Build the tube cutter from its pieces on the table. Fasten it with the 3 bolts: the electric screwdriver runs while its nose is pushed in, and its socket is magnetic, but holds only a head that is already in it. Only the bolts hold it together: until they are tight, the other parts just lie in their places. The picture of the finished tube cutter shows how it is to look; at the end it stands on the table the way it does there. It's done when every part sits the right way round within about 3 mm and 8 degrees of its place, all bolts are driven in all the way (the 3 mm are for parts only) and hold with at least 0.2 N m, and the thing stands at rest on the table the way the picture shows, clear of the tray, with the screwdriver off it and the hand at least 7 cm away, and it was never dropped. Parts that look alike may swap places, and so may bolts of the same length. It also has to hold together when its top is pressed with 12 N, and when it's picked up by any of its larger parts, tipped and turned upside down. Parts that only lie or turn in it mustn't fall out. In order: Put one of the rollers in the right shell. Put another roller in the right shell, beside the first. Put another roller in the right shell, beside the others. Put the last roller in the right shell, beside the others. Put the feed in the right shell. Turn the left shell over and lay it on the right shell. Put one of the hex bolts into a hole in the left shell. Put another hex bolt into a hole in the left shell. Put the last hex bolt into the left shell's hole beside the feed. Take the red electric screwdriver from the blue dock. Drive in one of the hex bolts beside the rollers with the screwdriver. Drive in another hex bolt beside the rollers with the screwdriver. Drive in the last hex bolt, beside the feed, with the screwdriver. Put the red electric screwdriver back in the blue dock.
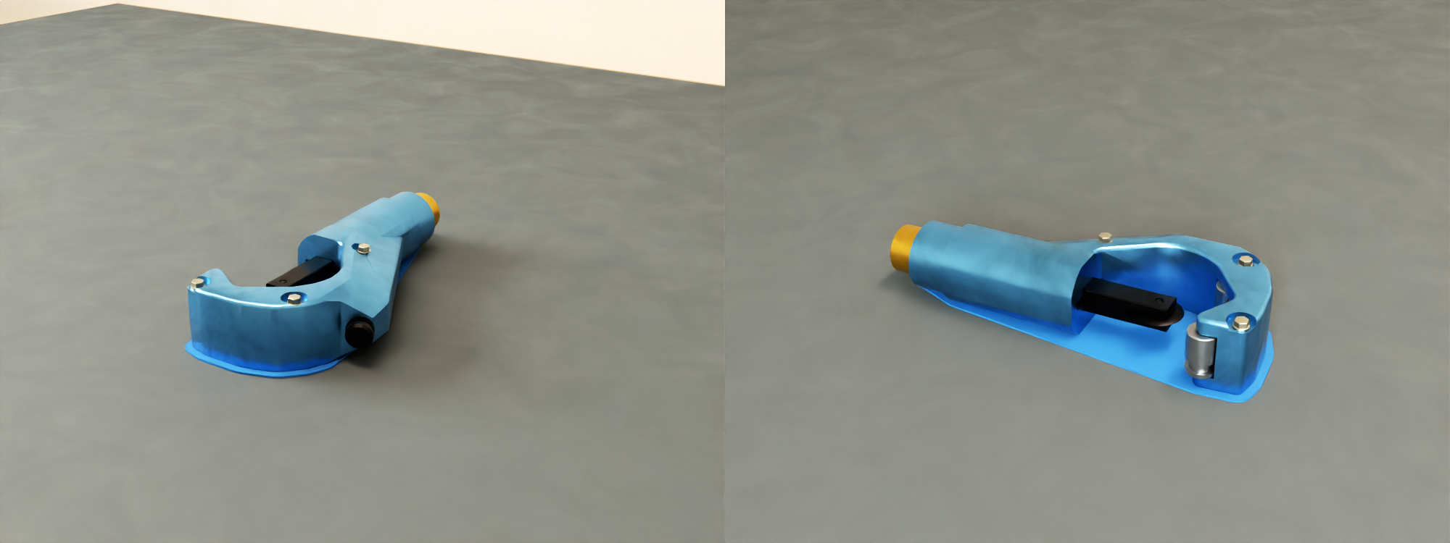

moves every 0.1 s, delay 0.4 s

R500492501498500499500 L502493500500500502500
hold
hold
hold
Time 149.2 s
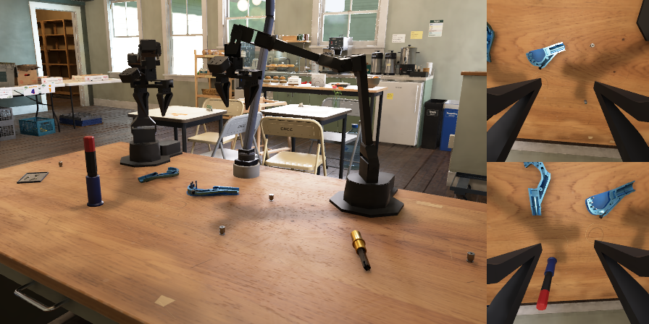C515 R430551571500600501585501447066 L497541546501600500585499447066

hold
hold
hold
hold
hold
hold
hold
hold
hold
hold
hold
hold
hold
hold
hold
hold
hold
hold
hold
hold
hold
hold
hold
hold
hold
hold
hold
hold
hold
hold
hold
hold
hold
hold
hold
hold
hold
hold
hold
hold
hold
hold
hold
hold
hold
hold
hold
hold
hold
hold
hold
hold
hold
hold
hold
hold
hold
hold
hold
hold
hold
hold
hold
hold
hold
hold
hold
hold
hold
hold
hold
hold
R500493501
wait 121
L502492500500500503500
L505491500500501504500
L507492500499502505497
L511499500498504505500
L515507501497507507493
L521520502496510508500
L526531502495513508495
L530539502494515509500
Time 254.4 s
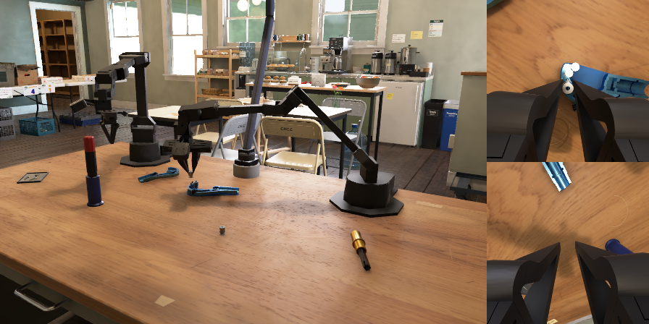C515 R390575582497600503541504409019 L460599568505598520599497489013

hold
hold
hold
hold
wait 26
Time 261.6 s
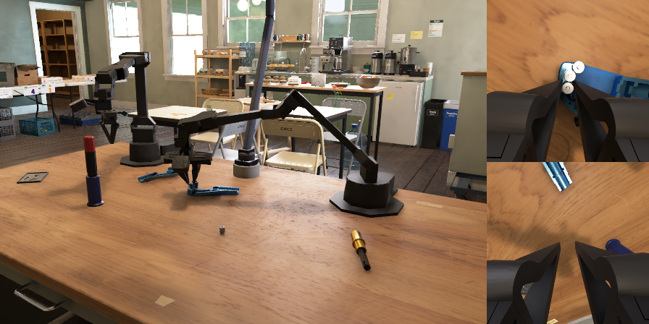C515 R390575582497600503541504409019 L460609568506598520599496488014

L499495501
hold
hold
hold
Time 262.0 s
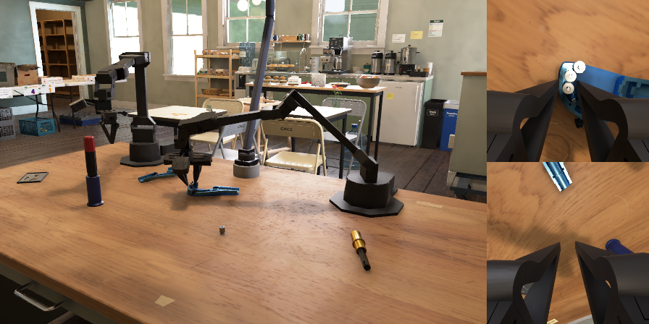C515 R390575582497600503541504409019 L459609568506598520599497488019

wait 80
L497486500500500503500
L493473500501500505500
L492463499501500506500
L492455498
L493449497500499507500
L494443496
L494438495500498507500
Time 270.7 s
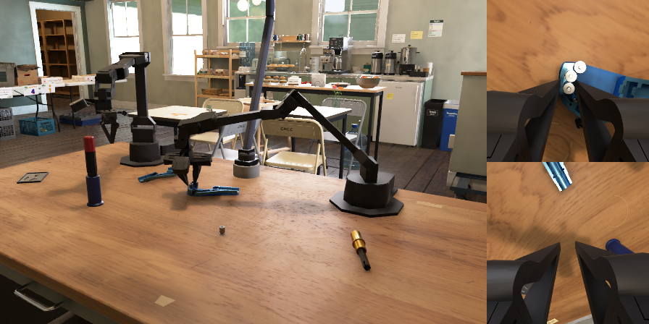C515 R390575582497600503541504409019 L459609568506598520599497488019

L496435492501498507505
L500441484501497507500
L506450473501495506500
L512460459501492506500
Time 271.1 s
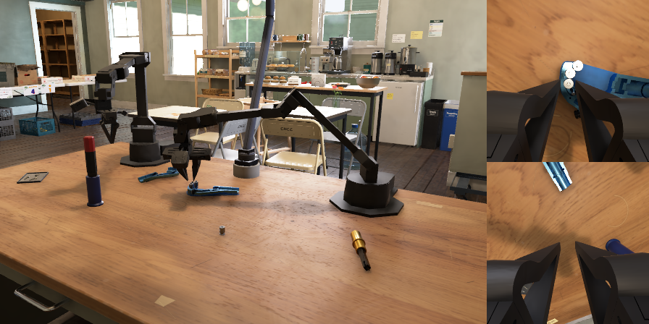C515 R390575582497600503541504409019 L459604567506598520599496488019

L519470446501490505500
L523476436501488506500
L525478431500486506504
L526480429500486506500
